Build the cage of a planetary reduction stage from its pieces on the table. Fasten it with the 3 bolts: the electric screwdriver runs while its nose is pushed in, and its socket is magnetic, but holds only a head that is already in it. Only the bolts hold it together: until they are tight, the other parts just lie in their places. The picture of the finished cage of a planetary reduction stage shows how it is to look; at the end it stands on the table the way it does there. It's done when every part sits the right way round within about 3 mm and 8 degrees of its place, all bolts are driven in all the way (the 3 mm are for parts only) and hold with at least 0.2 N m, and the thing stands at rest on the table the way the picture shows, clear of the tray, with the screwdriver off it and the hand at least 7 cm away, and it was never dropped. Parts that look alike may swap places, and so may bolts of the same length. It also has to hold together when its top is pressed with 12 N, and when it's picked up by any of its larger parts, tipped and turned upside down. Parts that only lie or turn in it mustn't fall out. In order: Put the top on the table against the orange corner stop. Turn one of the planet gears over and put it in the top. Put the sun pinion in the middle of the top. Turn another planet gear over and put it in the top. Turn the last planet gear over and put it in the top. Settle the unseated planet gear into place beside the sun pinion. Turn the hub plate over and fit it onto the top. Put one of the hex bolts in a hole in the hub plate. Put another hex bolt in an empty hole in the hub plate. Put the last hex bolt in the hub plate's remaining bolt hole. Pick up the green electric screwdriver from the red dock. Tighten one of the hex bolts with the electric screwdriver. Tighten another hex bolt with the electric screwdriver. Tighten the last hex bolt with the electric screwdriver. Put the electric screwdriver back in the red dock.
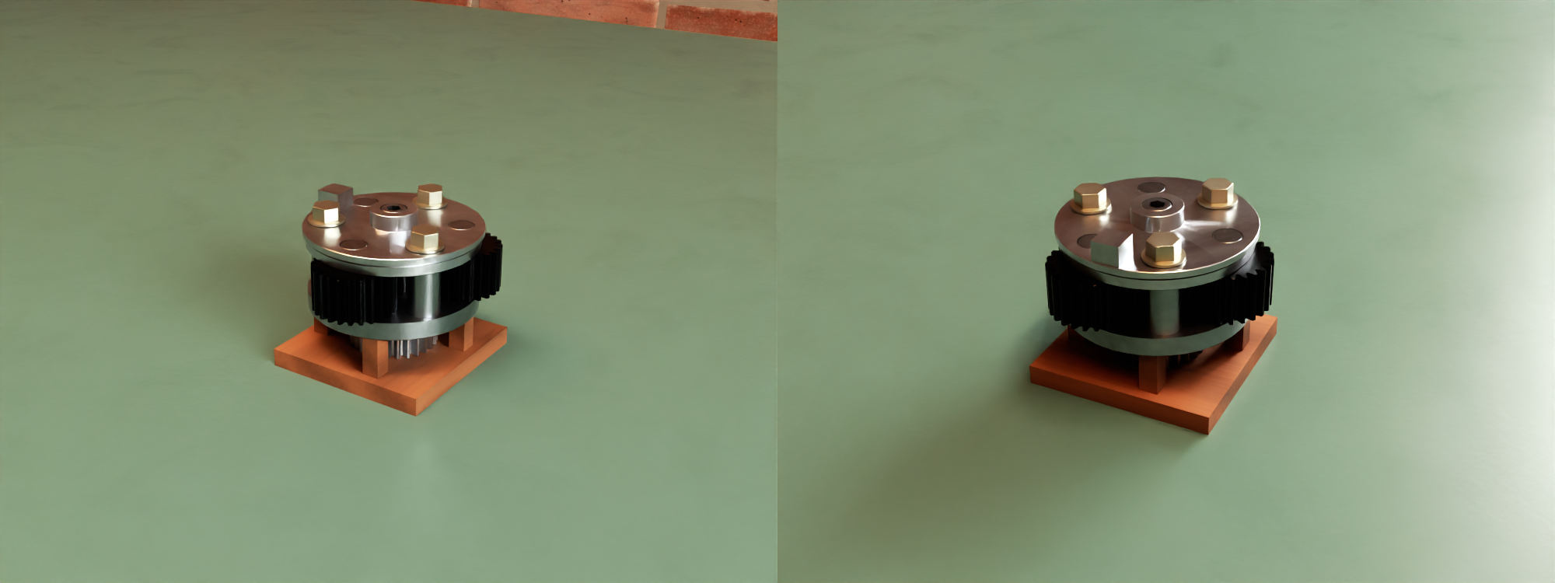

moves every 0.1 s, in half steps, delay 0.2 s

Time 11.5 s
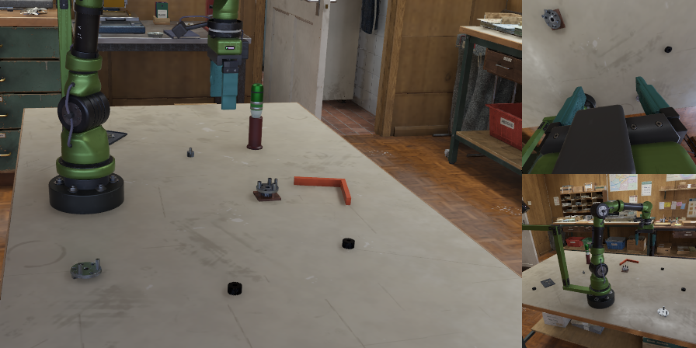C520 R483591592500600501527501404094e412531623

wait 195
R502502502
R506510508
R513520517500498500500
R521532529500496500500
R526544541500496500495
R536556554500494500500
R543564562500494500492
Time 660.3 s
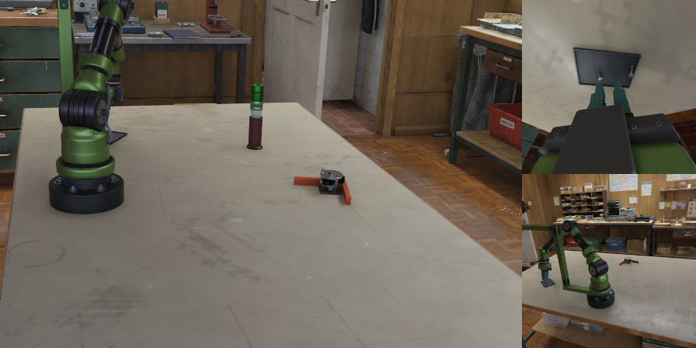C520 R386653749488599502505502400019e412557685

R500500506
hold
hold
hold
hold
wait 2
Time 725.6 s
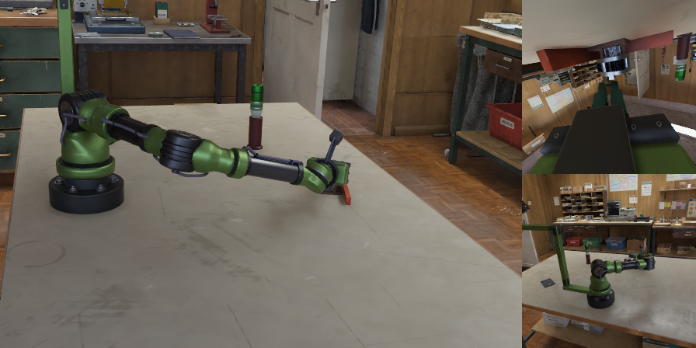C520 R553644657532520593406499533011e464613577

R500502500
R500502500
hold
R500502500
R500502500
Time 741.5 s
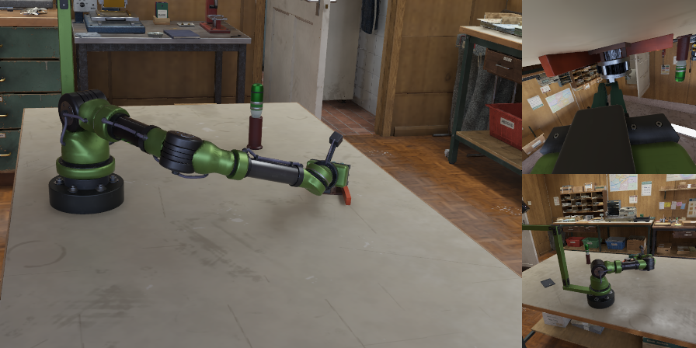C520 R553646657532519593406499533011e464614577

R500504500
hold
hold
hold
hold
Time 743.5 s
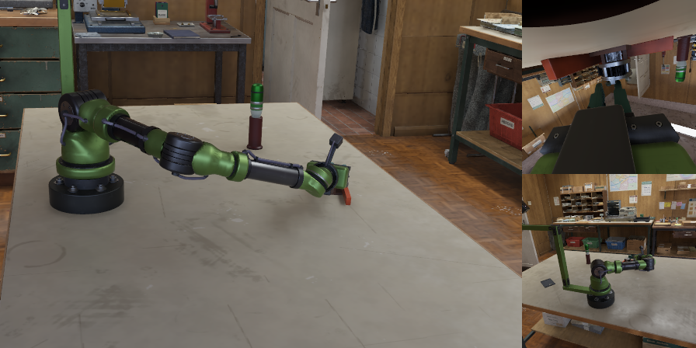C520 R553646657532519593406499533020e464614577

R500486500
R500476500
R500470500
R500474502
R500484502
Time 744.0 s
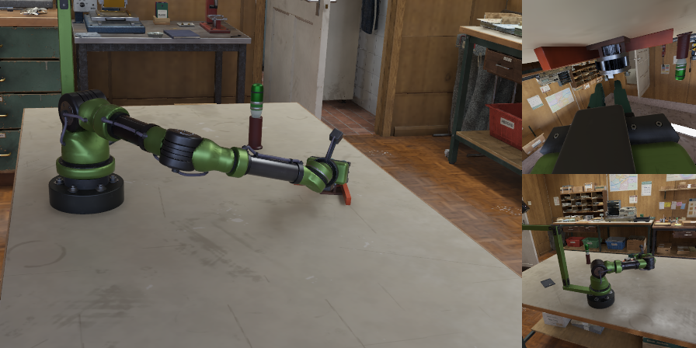C520 R553642657532519593406499533021e464611577

hold
R500498500
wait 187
R500498500
R498492504498500498500
R495486514496498496500
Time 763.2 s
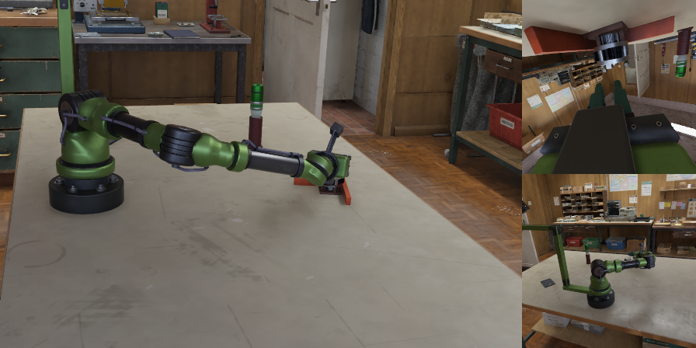C520 R553640658532519593406499533021e464610577

R486486533490492492500
R475488555484488489500
R465488574481484487500
R458490588479482485500e517462529
R452492596478480489500
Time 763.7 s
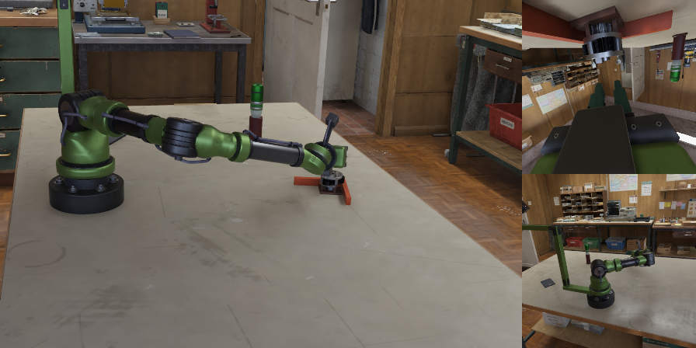C520 R550637664529524593404507528021e465605578

R446492596478480495500
R442492591478480501500
R438492587478480503500
R434494585478480503500e513442561
R432494583478480505500
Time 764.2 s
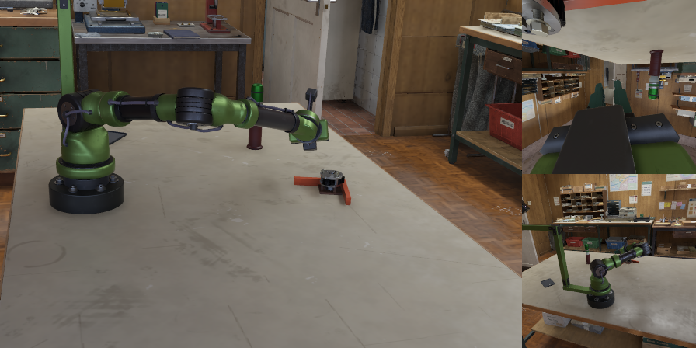C520 R536635689514541590402517508021e470591589

R426492579478480505500
R420490576478480505500
R417492572480478505500
R415494568480478505503e495462568
R411492564480476503500
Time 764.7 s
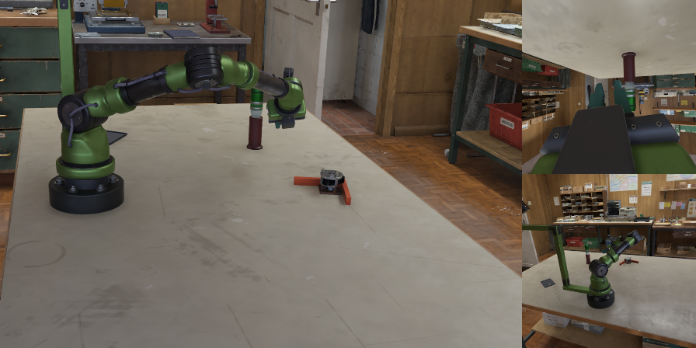C520 R517633711496559581402513486021e472575608

R407492560482476501500
R403496554482476497500
R402500550482476495496
R400500547484476491500e477472557
R398500545484474489500
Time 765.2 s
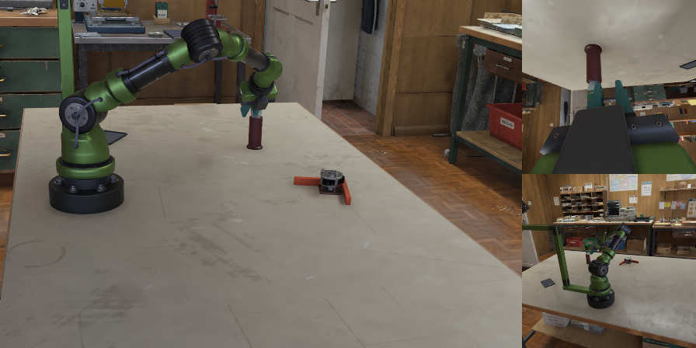C520 R493631728479572566407507463024e469565625

R398502541487474487500
R398506535487476487500
R398508531487476485500
R401508529487476483500e462478552
R403510526489476481500
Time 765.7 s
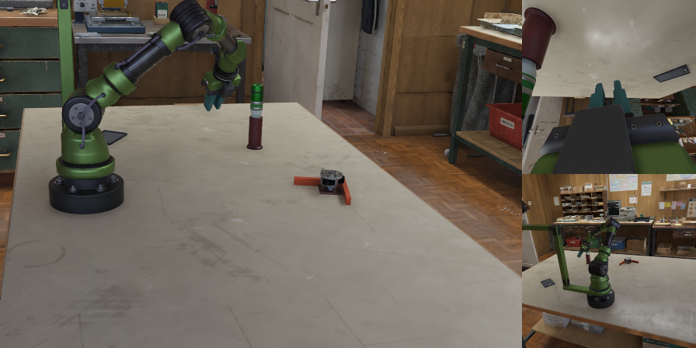C520 R466632739473583550419509442020e461557641

R401512521489476479500
R399514515489476479500
R399514511489476479500
R398516503487476481500
R394514497485476481500e448492546
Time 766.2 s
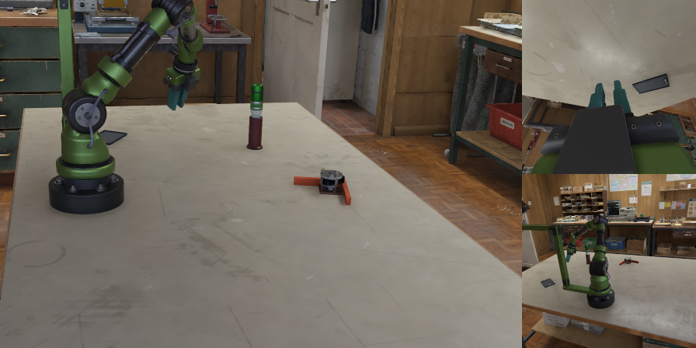C520 R439635746479592534436514424020e449551655

R392516491483476481500
R392518487483474483500
R395518481483474485500
R399516477483474487500
R405520472483474487500
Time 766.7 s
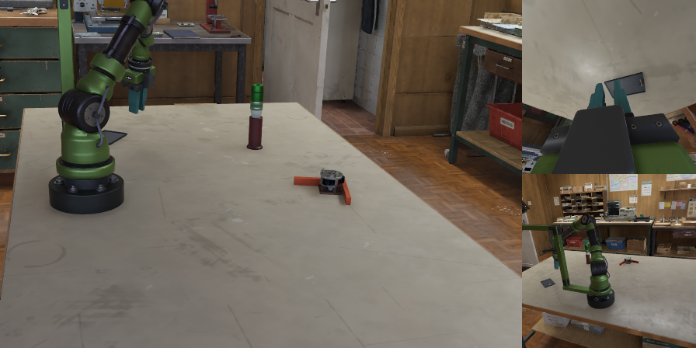C520 R410639745490598517458511410020e434549667

R415528470484476489500e462516538
R437540475488482491500
R457546482492488496500
R478542489496494498500
R494530496
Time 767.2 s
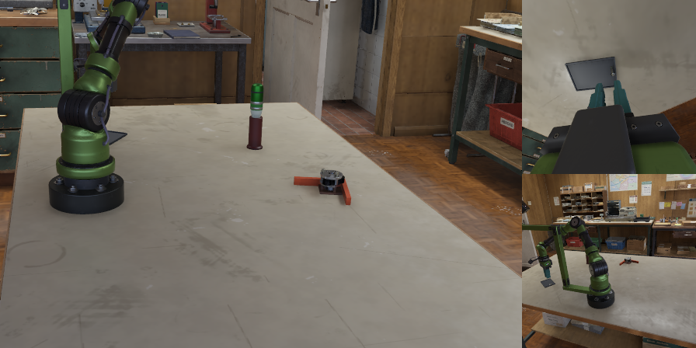C520 R387646738499600501479501402020e422552678

R500516500
hold
hold
hold
hold
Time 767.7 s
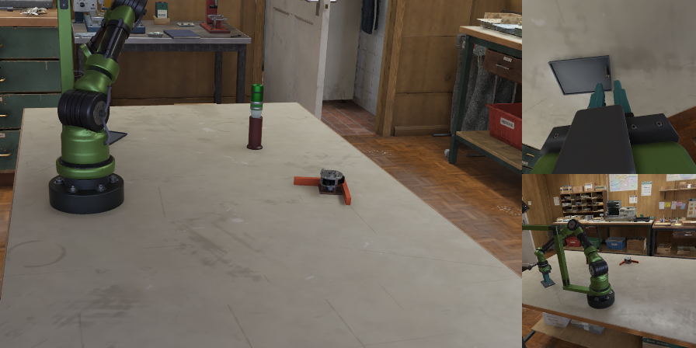C520 R384653736500600499482499402020e420555681

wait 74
R500504500
R500516502500502500500
R500524502500504500500
R502526502500504500500
R502522502500504500500
hold
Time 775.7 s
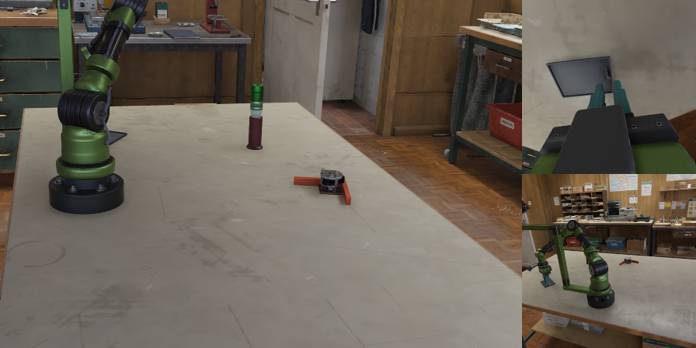C520 R384657737500600499480499402020e420557683

R498502500
hold
hold
hold
hold
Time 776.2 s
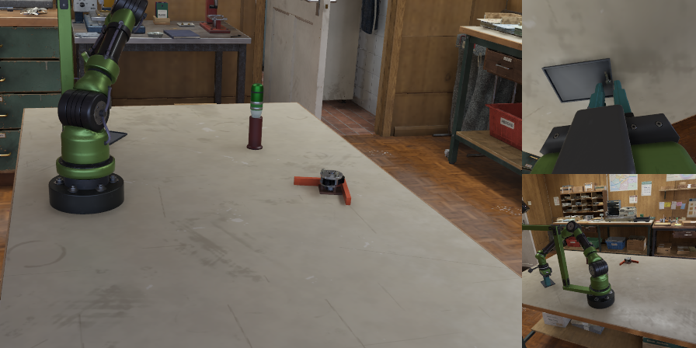C520 R384659737500600499479499402020e420558684

hold
hold
R502506500e510508504
R502510500
R500508500
R500504500
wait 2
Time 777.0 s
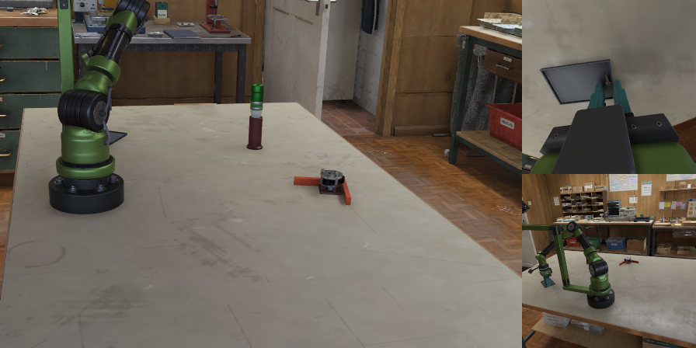C520 R384660737500600499479499402020e421559685

hold
hold
hold
hold
hold
R500500500500500500480
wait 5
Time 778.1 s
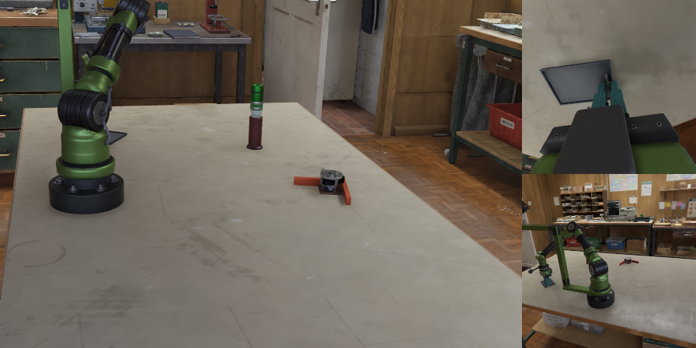C520 R384660737500600499479499402011e421559685

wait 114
R500494500
R500482500
R500464502
R500446500e505480478
R502432500
R504424498498498500500
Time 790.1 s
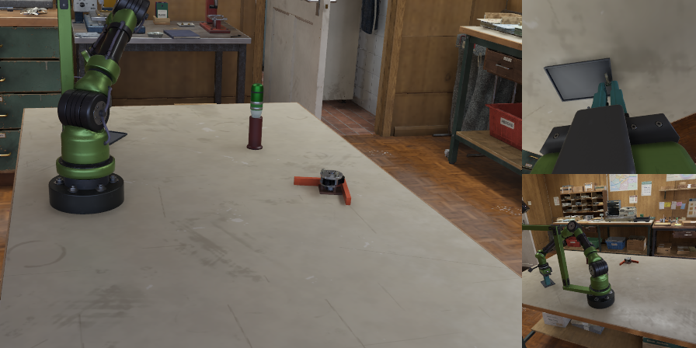C520 R384657737500600499479499402011e421557683

R512422499496492502500
R526424497494484504500
R548434492490476506500
R571450487486464507500
R587470482481456511500e549510488
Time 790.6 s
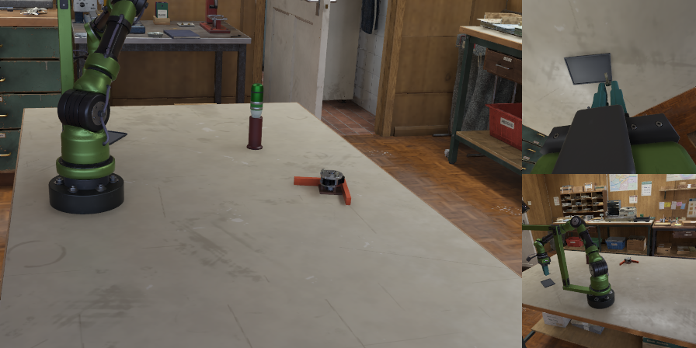C520 R387637737498600497485497401011e422550675

R595488476477450515500
R597498472477450517500
R594498466479450519500
R590496462481452521500
R586498462485454523500
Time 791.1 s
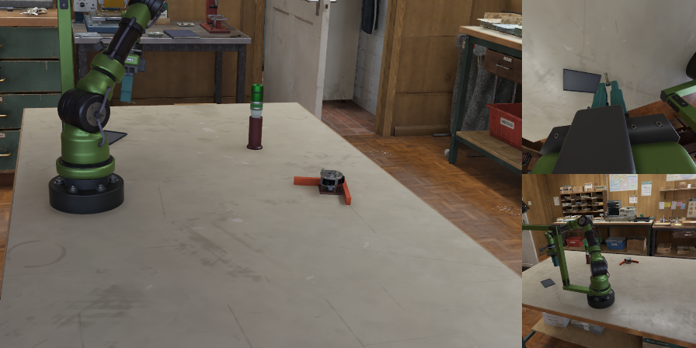C520 R410629731491597479525482405011e434552671

R586500462487454525500
R588498460487452527500
R590498460485450525500
R594500460485450523500
R598500460485448521500
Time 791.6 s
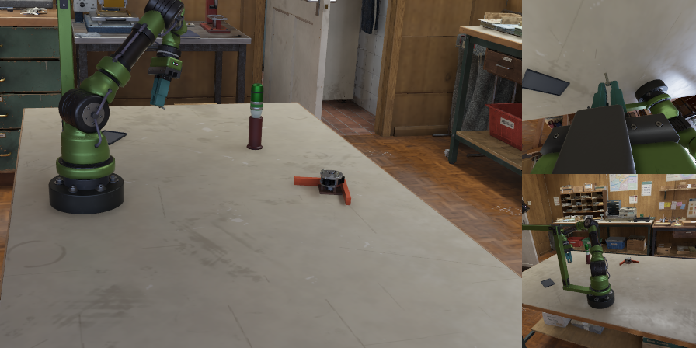C520 R433628721482590461567481428011e444556669

R604498461483446519500
R608496463481446515500
R612496469482446509500
R615496473482446503500
R615498479482446499500e503520516
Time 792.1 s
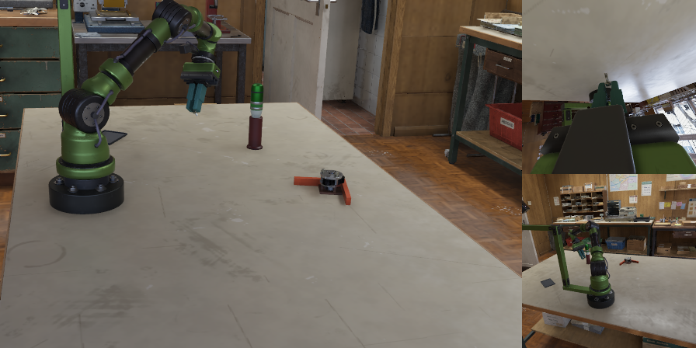C520 R460628710489580441594490469011e448562672

R615498481484450493500
R617498479485454485500
R617496475485456479500
R615496471483458475500
R616496469483460473500
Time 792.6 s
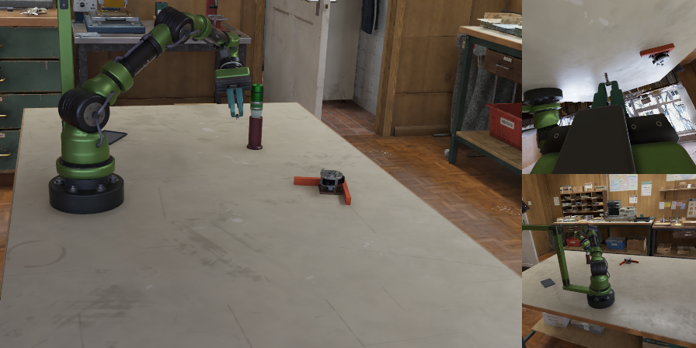C520 R491627704520570431598486515011e449566675

R614494465483462473500e525498471
R610494461485464475500
R604492455485466477500
R600492451481468481500
R599494444477468485500
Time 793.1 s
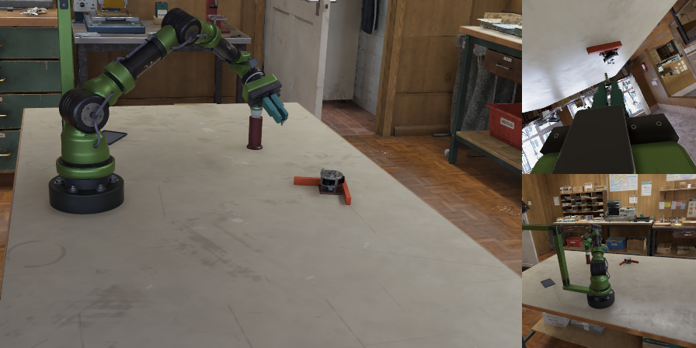C520 R522626694557550435582471550011e454566669

R593500442472468491500
R585508442466468498500e528506465
R572522447464472504500
R558538457464476506500
R543550470470482505500
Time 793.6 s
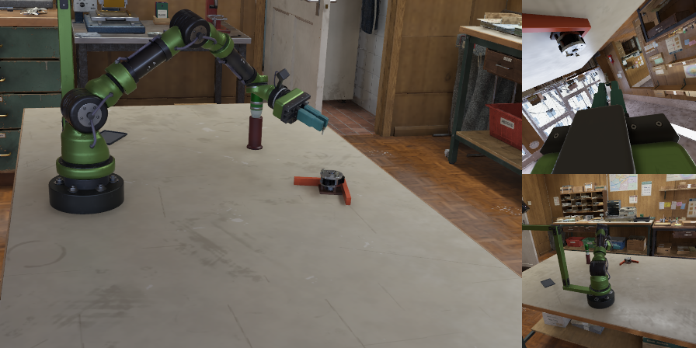C520 R549626677580527446559482579011e462567659

R525556483482488503500
R510552492492494504500
R502540498
R500524500
hold
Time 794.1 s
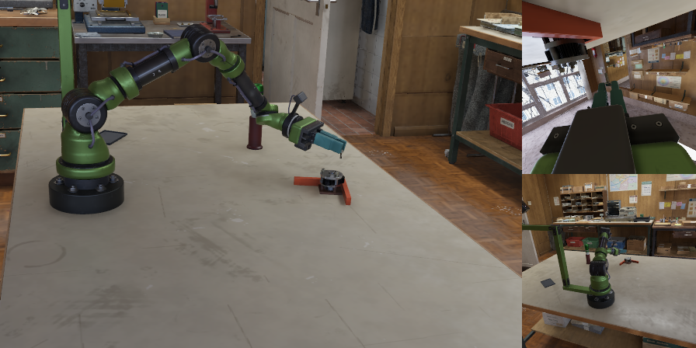C520 R557639671585521452549500587011e466575660

hold
hold
hold
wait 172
R498500498
R494500492
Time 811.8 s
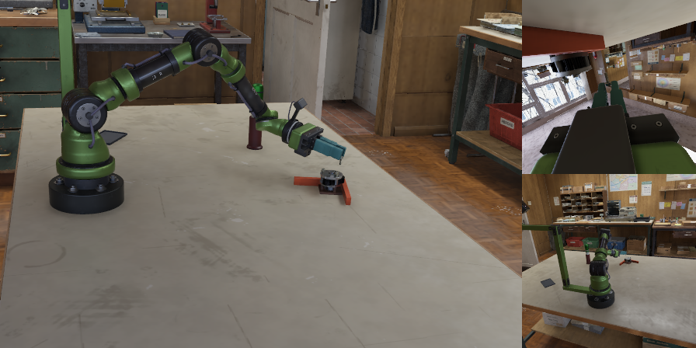C520 R557641671585521452549500587011e467576660

R491500484e503490486
R487502477498498500500
R485502475
R489502479
R495502488
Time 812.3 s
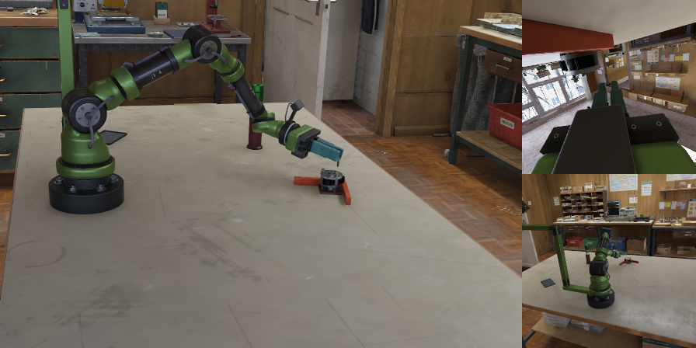C520 R555641667585520452549501587011e467574658

hold
hold
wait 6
R498504500
R498508500e495502514
R500510500
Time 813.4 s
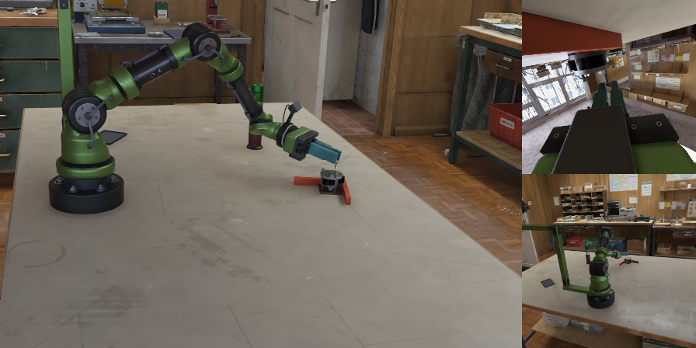C520 R554641665585520452549501587011e466572657

R500504500
hold
hold
hold
hold
hold
